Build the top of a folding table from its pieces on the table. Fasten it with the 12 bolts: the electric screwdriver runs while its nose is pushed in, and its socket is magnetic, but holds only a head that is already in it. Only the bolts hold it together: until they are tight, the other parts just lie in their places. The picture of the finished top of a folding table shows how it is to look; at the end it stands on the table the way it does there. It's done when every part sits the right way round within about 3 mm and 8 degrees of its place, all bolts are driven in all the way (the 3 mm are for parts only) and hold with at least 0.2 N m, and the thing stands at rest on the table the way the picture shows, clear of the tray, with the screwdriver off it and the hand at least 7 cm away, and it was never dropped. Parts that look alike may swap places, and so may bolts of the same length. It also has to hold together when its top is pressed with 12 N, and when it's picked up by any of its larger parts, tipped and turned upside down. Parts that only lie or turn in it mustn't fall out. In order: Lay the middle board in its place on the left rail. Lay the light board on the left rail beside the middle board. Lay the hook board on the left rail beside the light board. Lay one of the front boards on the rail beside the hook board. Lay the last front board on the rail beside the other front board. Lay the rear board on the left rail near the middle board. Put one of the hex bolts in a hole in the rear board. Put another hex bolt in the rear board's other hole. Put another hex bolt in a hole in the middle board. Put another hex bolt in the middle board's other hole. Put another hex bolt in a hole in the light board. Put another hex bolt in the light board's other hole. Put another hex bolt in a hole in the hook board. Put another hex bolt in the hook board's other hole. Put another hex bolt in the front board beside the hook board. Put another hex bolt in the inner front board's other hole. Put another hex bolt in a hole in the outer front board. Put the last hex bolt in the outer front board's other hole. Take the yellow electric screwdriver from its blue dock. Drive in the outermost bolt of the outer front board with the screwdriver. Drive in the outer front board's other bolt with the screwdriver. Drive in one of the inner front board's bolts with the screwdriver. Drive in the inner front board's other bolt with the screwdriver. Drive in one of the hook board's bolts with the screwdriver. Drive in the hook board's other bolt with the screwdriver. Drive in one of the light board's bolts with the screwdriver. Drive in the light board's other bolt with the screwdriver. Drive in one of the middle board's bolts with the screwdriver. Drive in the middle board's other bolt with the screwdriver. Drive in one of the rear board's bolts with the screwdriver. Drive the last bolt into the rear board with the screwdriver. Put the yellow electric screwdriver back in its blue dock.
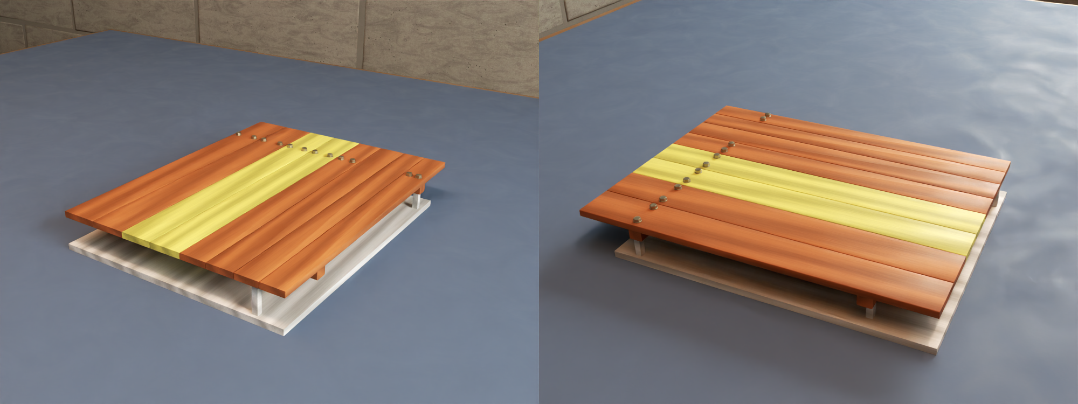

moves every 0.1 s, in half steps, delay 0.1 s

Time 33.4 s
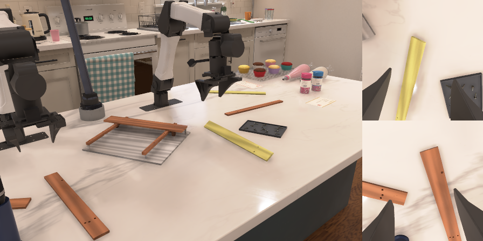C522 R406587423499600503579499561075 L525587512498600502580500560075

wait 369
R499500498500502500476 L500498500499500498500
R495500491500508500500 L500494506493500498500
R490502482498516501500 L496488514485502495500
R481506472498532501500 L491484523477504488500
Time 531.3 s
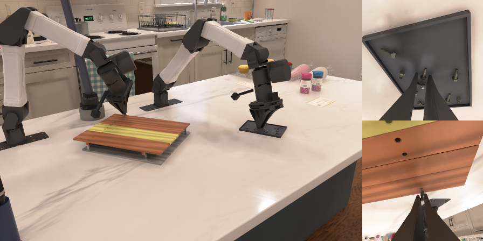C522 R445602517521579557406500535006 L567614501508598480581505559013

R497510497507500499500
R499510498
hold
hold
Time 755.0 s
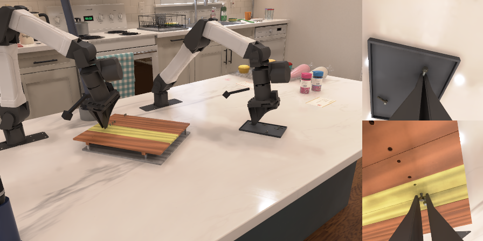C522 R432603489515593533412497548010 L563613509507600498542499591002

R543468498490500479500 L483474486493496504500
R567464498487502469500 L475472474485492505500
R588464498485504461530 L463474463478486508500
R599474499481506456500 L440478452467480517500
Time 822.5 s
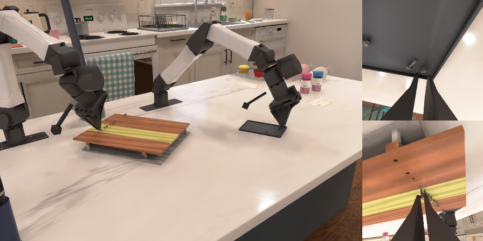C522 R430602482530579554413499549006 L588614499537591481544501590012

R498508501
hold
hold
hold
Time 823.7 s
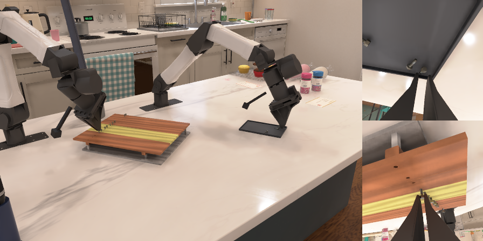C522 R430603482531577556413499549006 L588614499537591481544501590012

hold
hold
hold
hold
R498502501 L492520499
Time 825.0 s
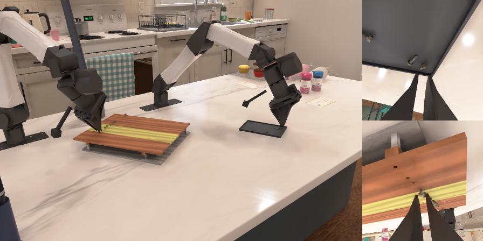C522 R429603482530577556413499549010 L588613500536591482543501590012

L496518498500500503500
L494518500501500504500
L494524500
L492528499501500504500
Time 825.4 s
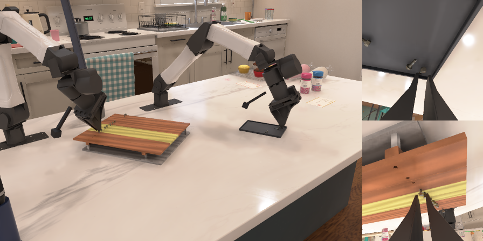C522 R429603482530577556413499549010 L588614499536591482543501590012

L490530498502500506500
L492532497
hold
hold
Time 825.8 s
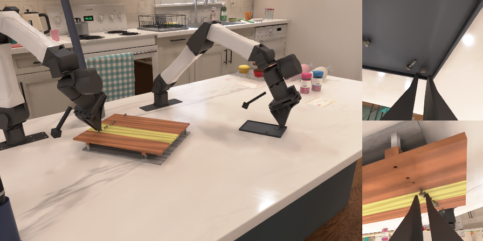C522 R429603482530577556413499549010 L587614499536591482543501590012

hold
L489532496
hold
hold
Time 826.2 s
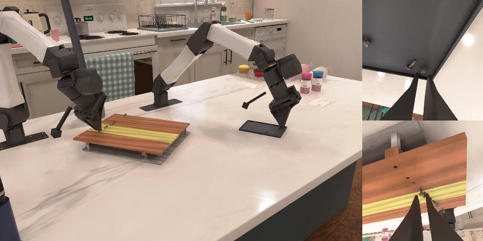C522 R429603482530577556413499549010 L588614499537591482543501590012

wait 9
L493526498501500504500
L496514501498500504500
L497504500
L500494497498502501500
L503486497497502500500
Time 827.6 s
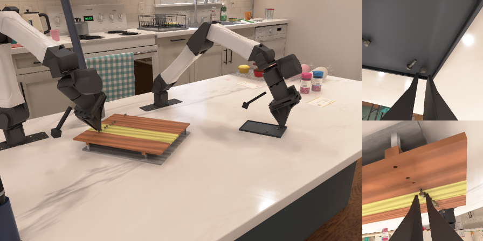C522 R429603482530577556413499549010 L588614500536591482543501590012

L503486497
L503488497496500498500
L505492496
L502502499499500498500
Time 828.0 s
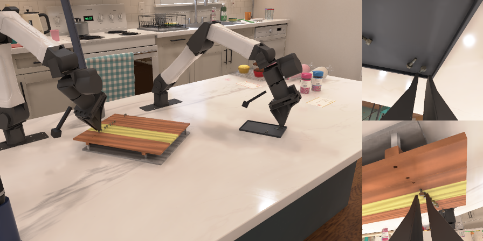C522 R429603482530577556413499549010 L588613500536591481543502590012

L500508500498500501500
L497514503500500503500
L492520497503500503500
L493524501
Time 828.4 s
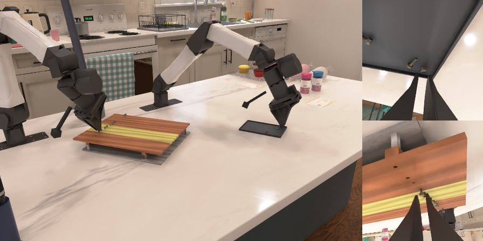C522 R429603482530577556413499549010 L587614499536591481543502590012

L493528501504500505500
L490532501
L492532499
L490534498
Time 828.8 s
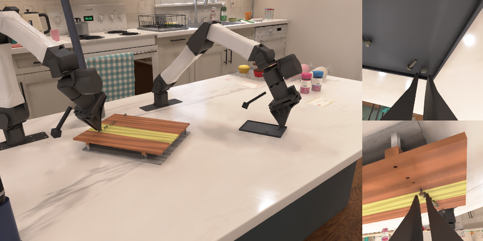C522 R429603482530577556413499549010 L587614499536591481543501590012

hold
L490532498
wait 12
L490532498
L494520500501500504500
L498506501500500503500
L500496500498500501500
L502490499
L502486499497500500500
hold
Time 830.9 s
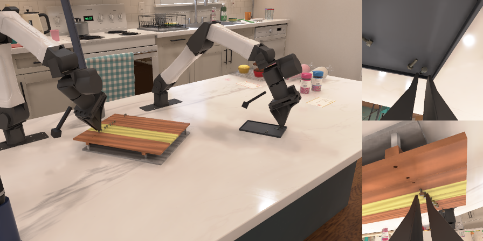C522 R430602482530577556413499549010 L588613500536591481543502590012

L503498500
L501506502498500501500
L498514501500500503500
L494522500
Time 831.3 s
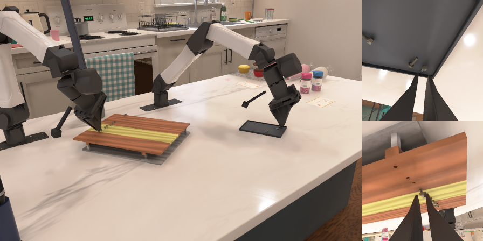C522 R430602482530577556413499549010 L588614500536591481543502590012

L493530501503500503500
L490532503505500506500
L491532502
L490534501
L490536501
L489536499
hold
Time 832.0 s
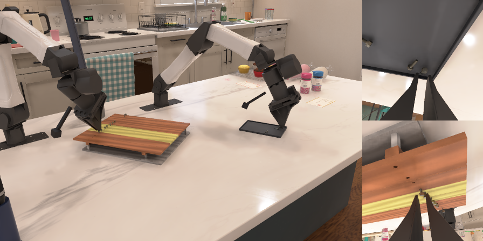C522 R430602482530577556413499549010 L587614499537591481543501590012

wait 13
L493528501
L498518504501500504500
L500508503500500503500
L501500502498500501500
L503496500
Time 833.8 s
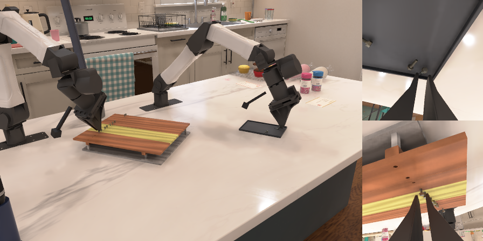C522 R430602482530577556413499549010 L588614500536591481543501590012

L503494500
L503496500
L500504500
L497514500501500502500
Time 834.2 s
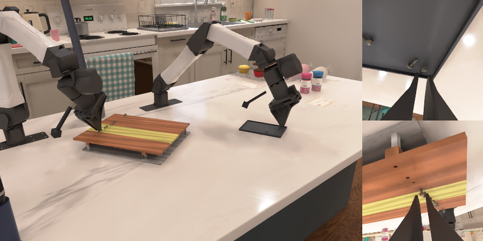C522 R430602482530577556413499549010 L588614499536591481543501590012

L494520502
L493526504501500504500
L489536502504500507500
L490536501
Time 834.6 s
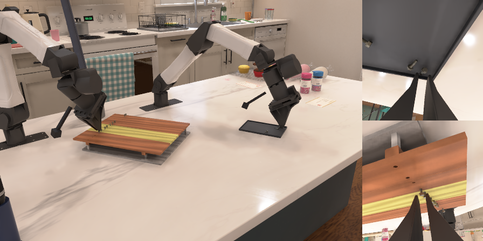C522 R430602482530577556413499549010 L587614499536591481543501590012

L490536501
hold
L489538499
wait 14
L493526501502500506500
L497512503501500504500
L497502500500500503500
L500496497498500501500
L503490497497500500500
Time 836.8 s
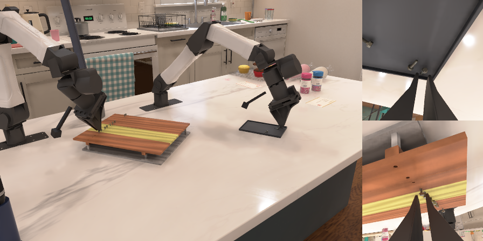C522 R430602482530577556413499549010 L587614500536591481543502590012

L506488498
L504494499
L504500499
L498510501
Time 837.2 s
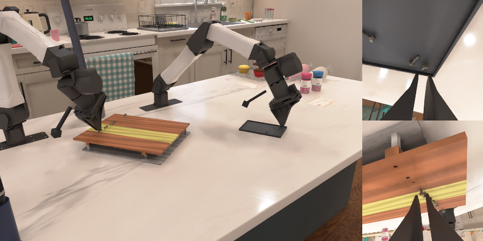C522 R430602482530577556413499549010 L588613499536591481543502590012

L497518503500500503500
L493522504502500506500
L490522501504500505500
L491526505504500505500
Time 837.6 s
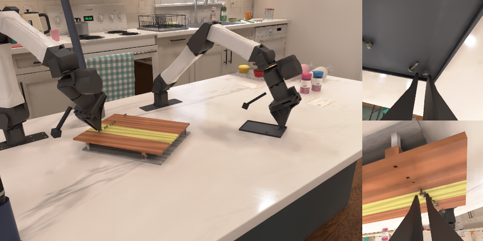C522 R430602482530577556413499549010 L587615499536592481543502590012

L491530505504500505500
hold
L490532503
L490532503505500506500
hold
L489532502
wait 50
R499500498
R499504498501502502500 L489532502
L490528501504500505500
L492524499503500503500
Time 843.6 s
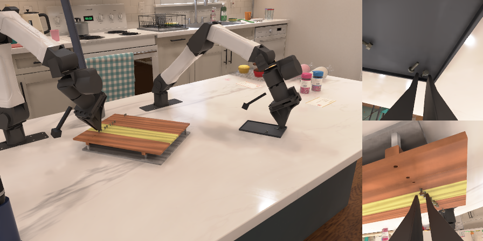C522 R430603482531577556413499550010 L587615499536591481543501590012

R500496503500500500500 L496512498501500502500
R500486506500498497500 L497498497501500502500
R501476504 L497490497
R503472503500498497500 L499488496
R503476503 L499488493
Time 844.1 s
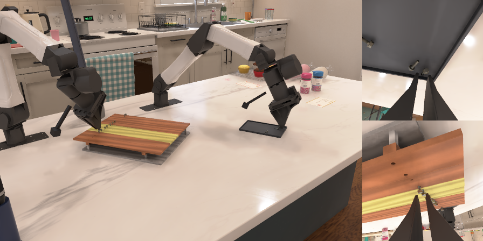C522 R429600483531577556413499549010 L587614499535592482543501590012

R501482504 L502486493
hold
hold
L499498498499498498500
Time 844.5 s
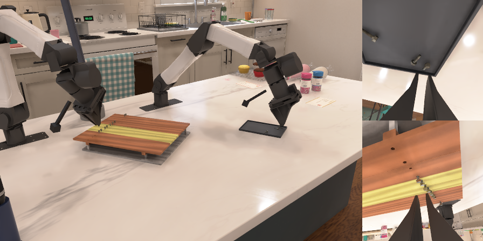C522 R429598483531577556413500548010 L587612498535592482544501590012

hold
L499500498
hold
hold
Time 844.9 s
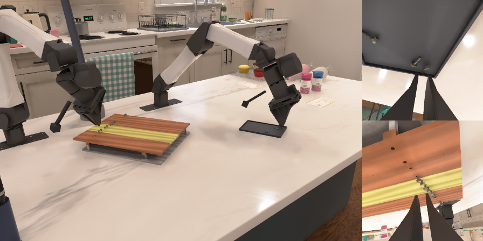C522 R429598483531577556413500548010 L587613498536592482543501590012

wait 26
L502498499
L503498500499500498500
L503500500
L503508500
L501512502
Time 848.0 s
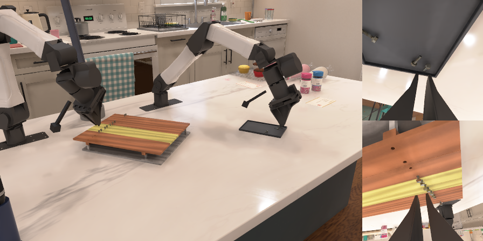C522 R429598483531577556413500548010 L588613499536591481543502590012

L500516503498500501500
L497518505
L500514503501500502500
hold
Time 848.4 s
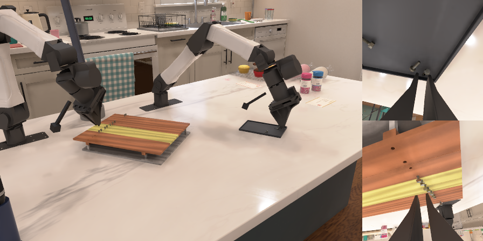C522 R429598483531577556413500548010 L588615499536591481543502590012

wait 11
L497508503
L495512504503500503497
hold
L497512505503500503497
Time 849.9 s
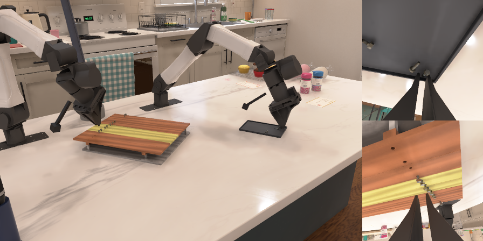C522 R429598483531577556413500548010 L588615499536591481543502590008

hold
hold
hold
L495512504503500503497
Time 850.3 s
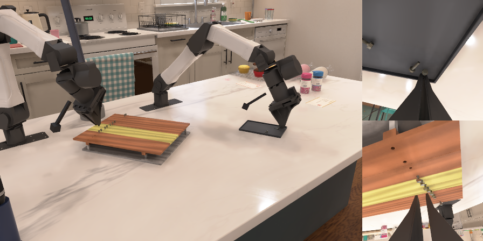C522 R429598483531577556413500548010 L588615499536591481543502590002

hold
hold
L495512504503500503507
L495512504
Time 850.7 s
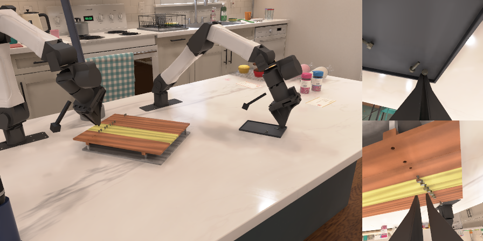C522 R429598483531577556413500548010 L587615498536591481543502590002

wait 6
L495510504
L495502504501500502500
L497492503
L492486499
L491478502502500499500
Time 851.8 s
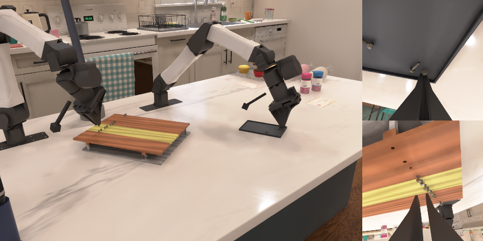C522 R429598483531577556413500548010 L587615499536591481543502590002

L484476503500500497500
L480474504497500497500
L471480509497500497500
L462488517
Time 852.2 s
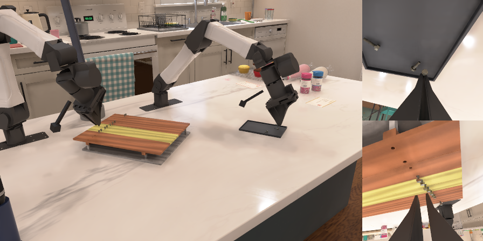C522 R429598483531577556413500548010 L585611499537591481543501590002

L447496524
L438498532
L433500536
L438500535502500499500
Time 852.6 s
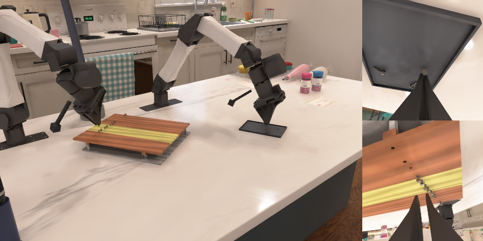C522 R429598483531577556412500548010 L576610503537591480544502590002

L448506529
L458514525
L472524519503498503500
R501494502 L479532515
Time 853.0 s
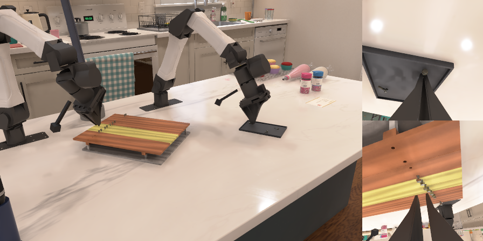C522 R429598483531577556412500548010 L566611509539590480544501590002

L485530513505500506500
L486528512
hold
hold
hold
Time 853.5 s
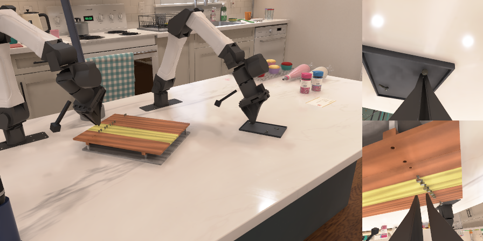C522 R429598483531577556413500548010 L564615511537591481543501590002

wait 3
L500506500
L500500500500500500500
L500498500499500498515
L499498498500500497509
L499496498502500499497
L500498503500500500500
